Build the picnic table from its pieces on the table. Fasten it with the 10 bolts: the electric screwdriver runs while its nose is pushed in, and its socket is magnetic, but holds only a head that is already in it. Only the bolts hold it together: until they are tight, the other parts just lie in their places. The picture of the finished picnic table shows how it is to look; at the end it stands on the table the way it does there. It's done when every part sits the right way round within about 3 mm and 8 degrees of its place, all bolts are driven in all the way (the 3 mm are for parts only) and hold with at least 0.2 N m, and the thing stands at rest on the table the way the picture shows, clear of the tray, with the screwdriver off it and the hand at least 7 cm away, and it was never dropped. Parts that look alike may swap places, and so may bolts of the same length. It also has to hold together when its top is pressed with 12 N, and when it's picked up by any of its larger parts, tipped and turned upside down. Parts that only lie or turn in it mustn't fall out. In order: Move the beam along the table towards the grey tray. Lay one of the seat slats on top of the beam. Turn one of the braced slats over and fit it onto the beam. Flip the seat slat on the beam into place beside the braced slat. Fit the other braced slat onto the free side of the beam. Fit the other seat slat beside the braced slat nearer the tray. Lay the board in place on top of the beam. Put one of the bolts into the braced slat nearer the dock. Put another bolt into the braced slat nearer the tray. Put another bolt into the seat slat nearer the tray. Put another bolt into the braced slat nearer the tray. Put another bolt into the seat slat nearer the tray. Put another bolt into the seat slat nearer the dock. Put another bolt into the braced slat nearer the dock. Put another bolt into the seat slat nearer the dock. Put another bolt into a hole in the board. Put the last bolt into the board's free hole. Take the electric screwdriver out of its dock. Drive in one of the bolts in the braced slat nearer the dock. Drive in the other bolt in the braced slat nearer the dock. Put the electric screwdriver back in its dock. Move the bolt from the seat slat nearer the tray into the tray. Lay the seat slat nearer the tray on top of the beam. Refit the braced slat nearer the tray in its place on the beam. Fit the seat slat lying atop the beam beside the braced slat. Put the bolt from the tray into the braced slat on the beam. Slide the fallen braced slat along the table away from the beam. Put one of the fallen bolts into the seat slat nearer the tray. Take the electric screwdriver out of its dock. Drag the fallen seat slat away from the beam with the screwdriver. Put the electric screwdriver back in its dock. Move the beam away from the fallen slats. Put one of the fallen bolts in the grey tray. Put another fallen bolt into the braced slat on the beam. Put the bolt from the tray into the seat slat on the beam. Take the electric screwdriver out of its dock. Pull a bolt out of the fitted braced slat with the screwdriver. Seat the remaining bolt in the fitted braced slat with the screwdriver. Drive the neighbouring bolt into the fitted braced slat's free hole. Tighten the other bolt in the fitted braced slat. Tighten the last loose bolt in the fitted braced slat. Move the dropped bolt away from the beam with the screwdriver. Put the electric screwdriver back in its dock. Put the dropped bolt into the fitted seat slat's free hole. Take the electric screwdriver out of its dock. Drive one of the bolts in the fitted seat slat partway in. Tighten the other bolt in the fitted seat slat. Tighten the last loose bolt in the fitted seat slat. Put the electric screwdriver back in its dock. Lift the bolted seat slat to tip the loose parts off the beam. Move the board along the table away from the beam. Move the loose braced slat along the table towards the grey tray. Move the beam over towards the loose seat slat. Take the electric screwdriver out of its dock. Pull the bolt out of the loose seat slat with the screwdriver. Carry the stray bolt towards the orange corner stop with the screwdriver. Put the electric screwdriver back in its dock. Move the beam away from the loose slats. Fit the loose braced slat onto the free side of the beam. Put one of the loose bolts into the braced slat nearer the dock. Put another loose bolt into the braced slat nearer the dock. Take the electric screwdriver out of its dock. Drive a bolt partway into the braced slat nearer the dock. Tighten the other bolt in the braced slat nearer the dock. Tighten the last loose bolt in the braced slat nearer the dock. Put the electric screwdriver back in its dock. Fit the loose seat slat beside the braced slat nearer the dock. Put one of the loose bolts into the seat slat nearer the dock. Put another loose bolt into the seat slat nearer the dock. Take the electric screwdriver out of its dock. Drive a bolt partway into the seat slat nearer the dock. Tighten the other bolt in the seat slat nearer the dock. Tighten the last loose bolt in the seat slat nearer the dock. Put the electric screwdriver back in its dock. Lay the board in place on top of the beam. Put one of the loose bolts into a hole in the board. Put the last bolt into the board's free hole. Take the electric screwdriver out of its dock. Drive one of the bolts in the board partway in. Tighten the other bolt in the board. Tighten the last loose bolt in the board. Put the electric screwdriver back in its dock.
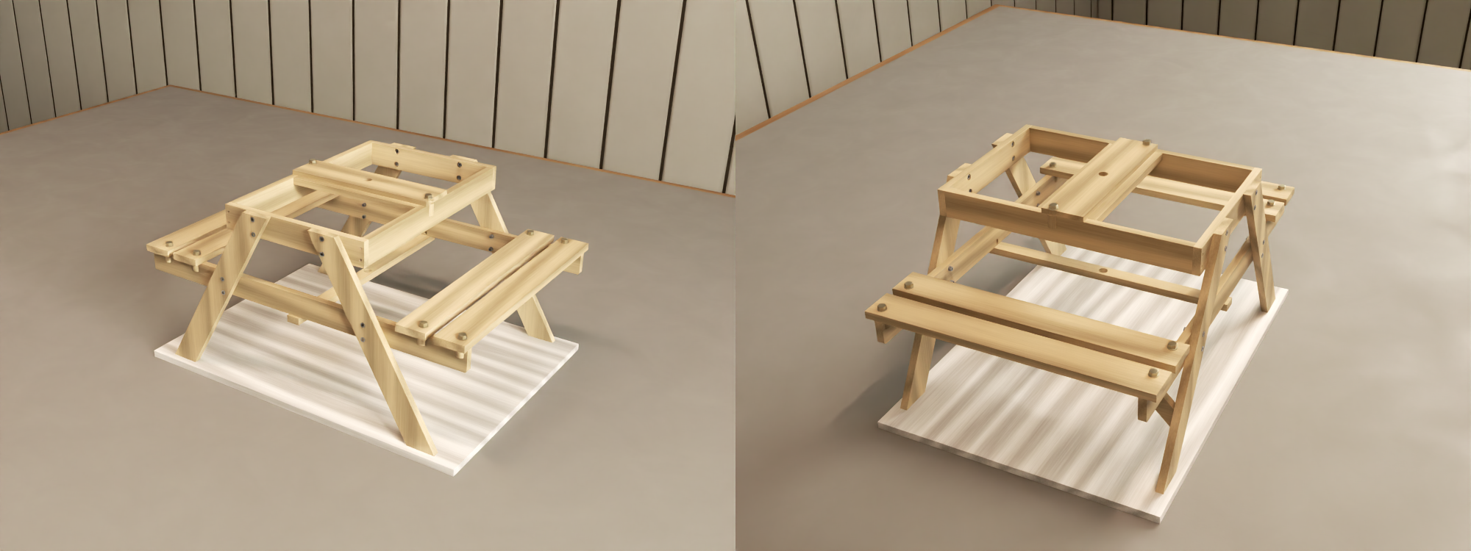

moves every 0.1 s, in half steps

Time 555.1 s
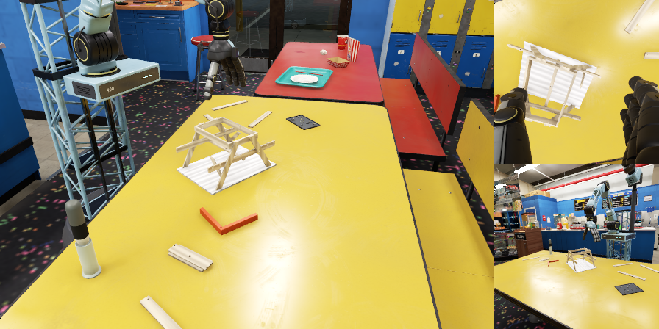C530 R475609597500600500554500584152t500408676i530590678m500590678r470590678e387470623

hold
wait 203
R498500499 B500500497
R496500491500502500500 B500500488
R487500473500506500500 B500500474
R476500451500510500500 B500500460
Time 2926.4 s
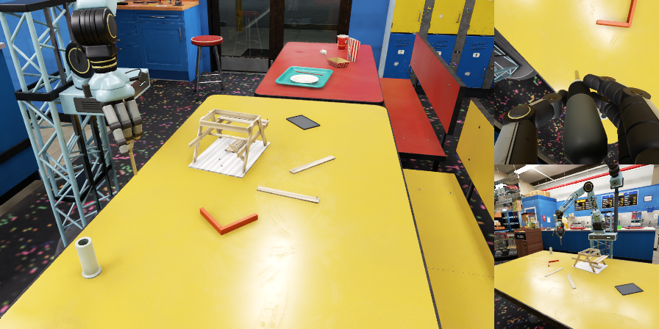C530 R413605487506600500558496419025t500478675i530518677m500527678r470595676e400468580

R536488594502494501500
R534488593502494501500
R535488591502492501500
R538488591502492501500
R539490593502494501500
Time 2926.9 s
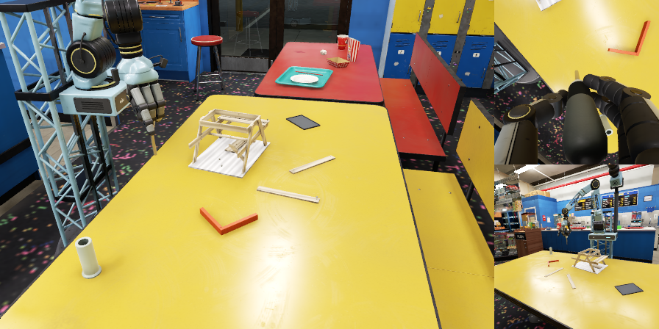C530 R424602515505600500564497423025t500478675i530518677m500527678r470595676e385461595

R536490594502494501500
R534490593502492501500
R534492593502492501500
R536494594502492501500
R538492595500492500500
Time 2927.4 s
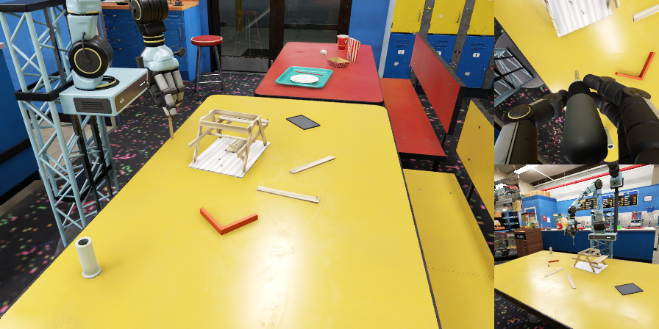C530 R434601540503600500569498428025t500478675i530518677m500526678r470595677e368457601

R538494595502492501500
R537496597502494501500t500524490
R537498597503494499500
R537498597503492499500
R538498595502492501500
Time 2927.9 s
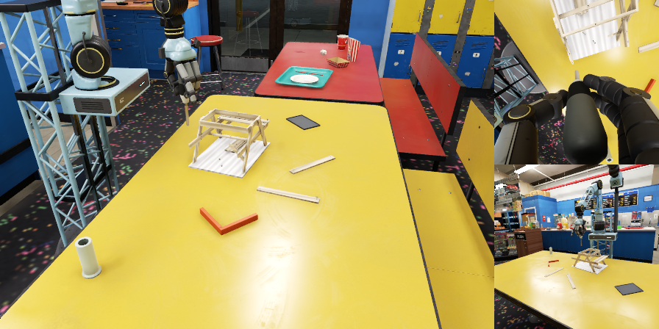C530 R443600566502600500574498433025t500478675i530518677m500527678r470595677e361457602

R540498594502492501500
R539500593503492499500
R538500595503492499500
R539498596502494501500
R538496598502494501500
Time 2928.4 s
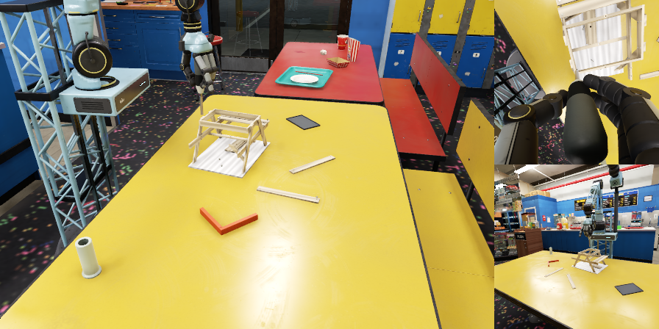C530 R453601590501600500578499437025t500478675i530518677m500527678r470595677e365457605

R538498595503492499500
R538502595503492499500
R539502596502494501500
R538500598502494501500e535506537
R534504593503492499500
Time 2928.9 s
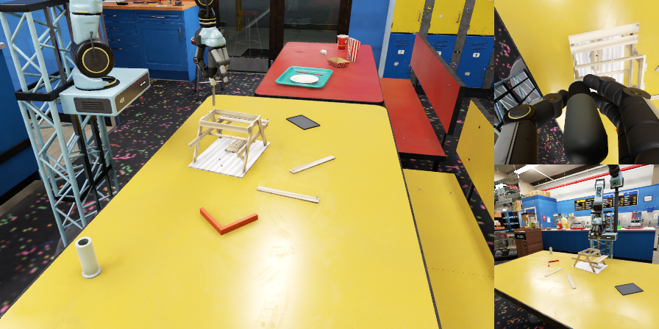C530 R464601618500600500582500443025t500479675i530518677m500527678r470595676e374458613

R533512590503492499500
R529528572500494500500
R521542545
R512548524t500523490
R504548509
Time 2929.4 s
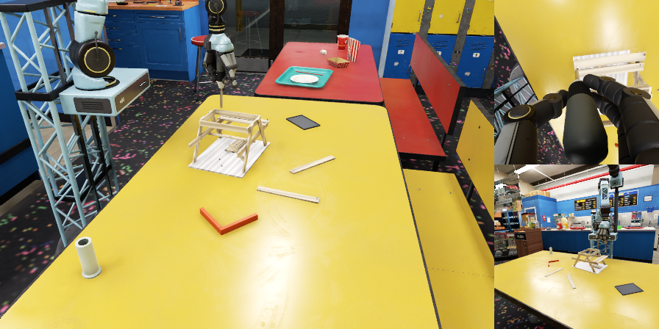C530 R470611633500600499584500446025t500479675i530518677m500526678r470595676e386461624

R500534500
R499518497
R498506499
hold
hold
hold
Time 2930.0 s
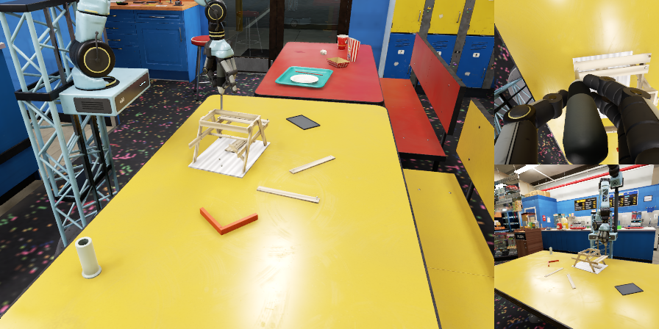C530 R469616633500600500584500446025t500478675i530518677m500526678r470595676e390463626

Rm500477492
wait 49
R502500501
R503502506500500496500
R504502509498500495500
hold
hold
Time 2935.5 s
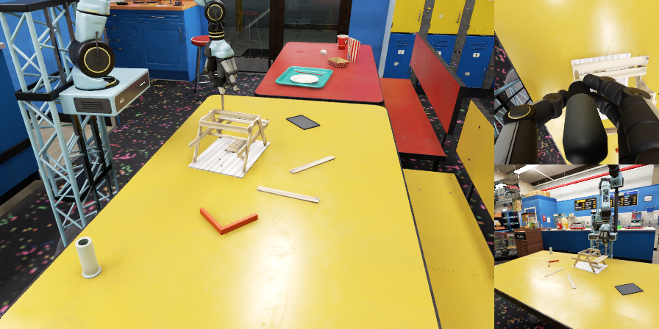C530 R470616634503600499584497446025t500478675i530518677m500526678r470595677e390463627

hold
hold
hold
Rm500477491
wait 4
R501498498
hold
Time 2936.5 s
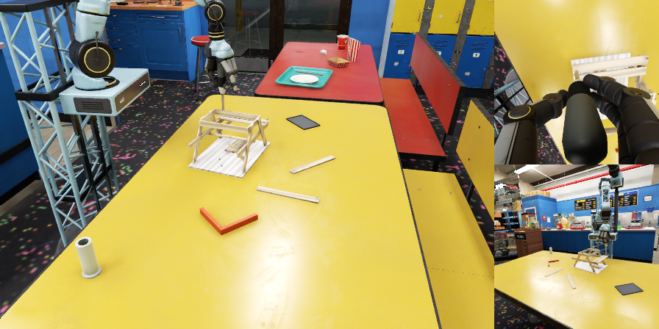C530 R470616634503600499584497446025t500478675i530518677m500526678r470595676e390463627

hold
hold
hold
hold
R498498499
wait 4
R499498502
hold
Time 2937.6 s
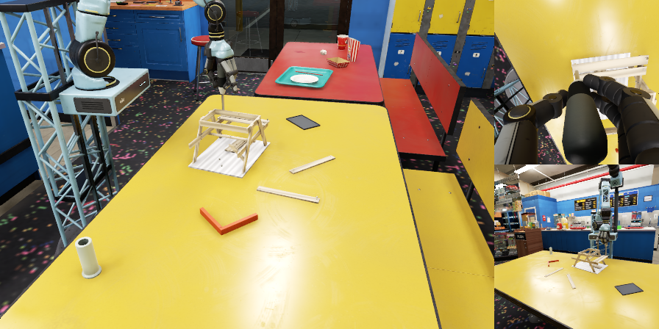C530 R470616634503600499584497446025t500478675i530518677m500526678r470595677e390463627

hold
R500496500
hold
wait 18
R500500500
R500502500
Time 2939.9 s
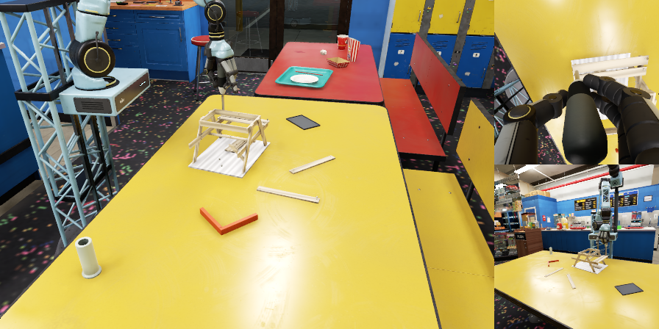C530 R470617634503600499584497446025t500478675i530518677m500526678r470595677e390463627

R498502499
R498502499
hold
R500500500500508500500
R499498502500522500500
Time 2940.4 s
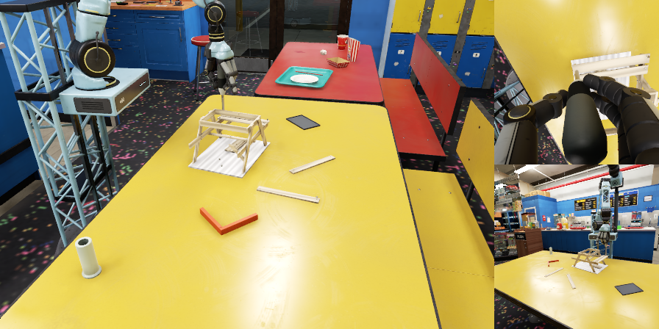C530 R470618634502600499582497442025t500478675i530518677m500526678r470595676e390463627

R499498502500532500500
R498498504500536500500
R498498504501538498500
R498498504499538497500
R499496502500536500500
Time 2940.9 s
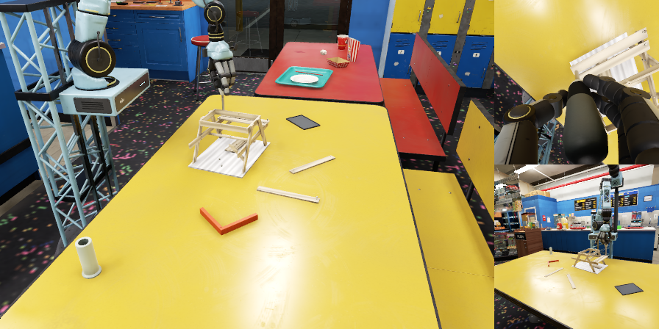C530 R470618635503600498560497420024t500478675i530518677m500526678r470595677e390463630

R499496502500536500500
R500498500500520500500
R498498499500490500500
R500498496500468500500
R500498496500462500500
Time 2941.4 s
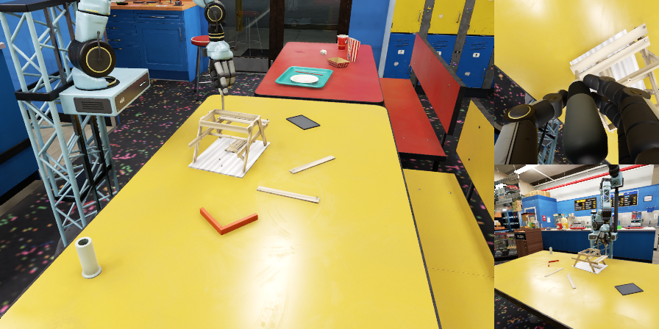C530 R470617634502600498559497419024t500478675i530518677m500526678r470595676e390463630

R501498498500462500500
R501498498500464500500
R502498496500464500500
R502498496501464498500
R502498496501464498500e499500497
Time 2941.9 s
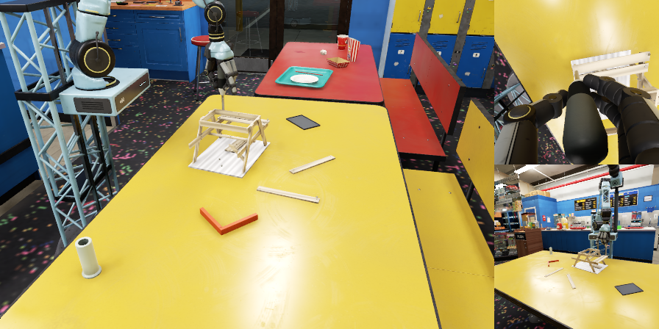C530 R470618634503600499583497444024t500478675i530518677m500526678r470595677e390463627

R502496496500464500500
R501496498500464500500
R502498496500464500500
R502498496500464500500
R503498499500464500500
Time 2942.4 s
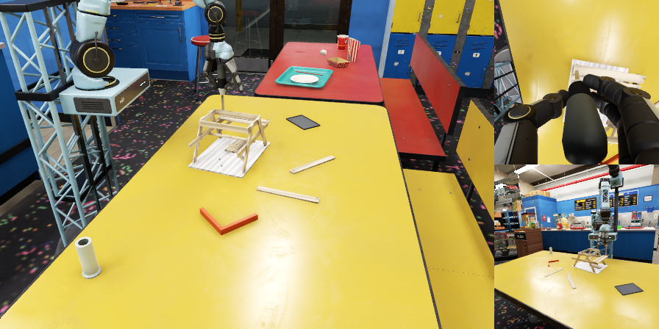C530 R471618633503600500596497473024t500478675i530518677m500526678r470595676e391463626

R503498499500464500500
R504498497501464498500
hold
R498498499500510500500
R496496503500530500500
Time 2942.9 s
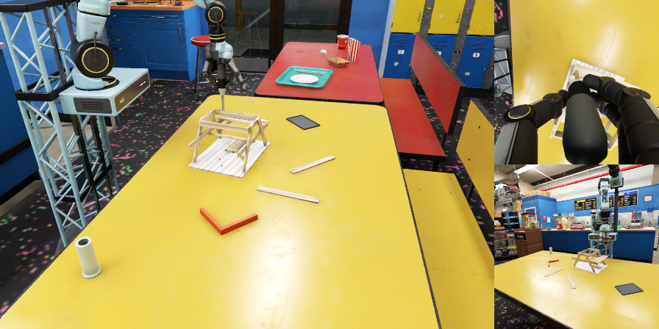C530 R471618633503600500599497488024t500478675i530518677m500526678r470595677e392463624

R496496503500536500500
R497496501500538500500
R497498501500538500500
R497498501500536500500
R496498503500536500500
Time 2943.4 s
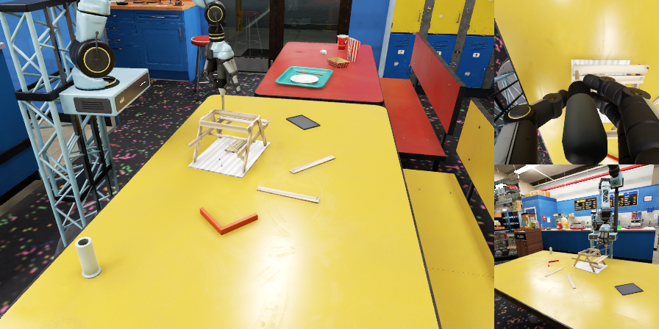C530 R470618634503600499589497455024t500478675i530518677m500526678r470595676e391463626

R497496501500528500500
hold
hold
R500498500500500500500
hold
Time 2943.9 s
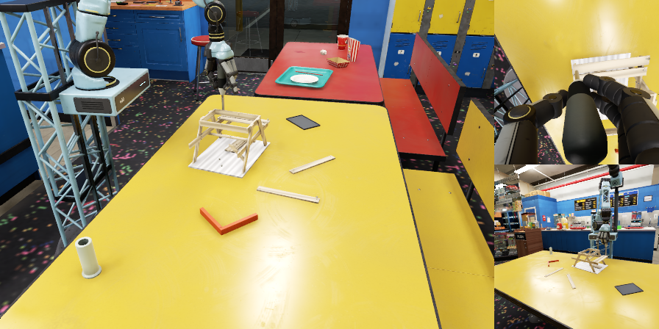C530 R470617634503600499585497447024t500478675i530518677m500526678r470595677e390463627

hold
hold
hold
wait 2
Ri500481493
hold
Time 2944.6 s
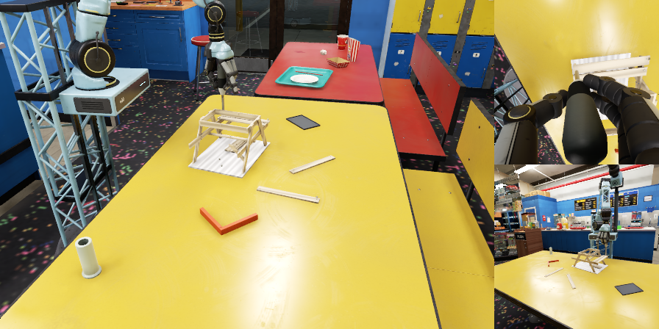C530 R470617634503600499585497447024t500478675i530518677m500526678r470595676e390463627

hold
hold
hold
Ri500481492
hold
